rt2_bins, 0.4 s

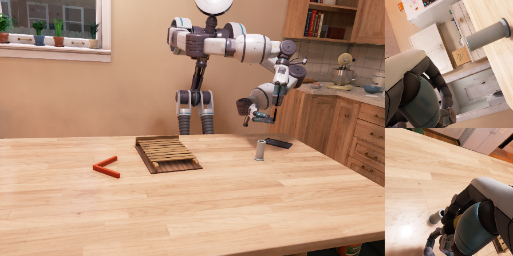R 779 137 274, -14 4 -99, 77 -62 -14, 19, tips 22 39 152, 34 77 154, 9 80 154. L 783 135 168, 77 64 -7, -64 75 -18, 0, tips 25 -49 133, 28 -65 136, 9 -56 79. Base. Camera 2050 -702 539, -91 30 -29, 29 96 8

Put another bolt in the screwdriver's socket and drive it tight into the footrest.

0 128 127 129 128 128 148 246 128 128 128 128 128 128 128 128 128 128 128 128 128 128 128 255 128 128 128 128 128 128 128 128 128 128 128 128
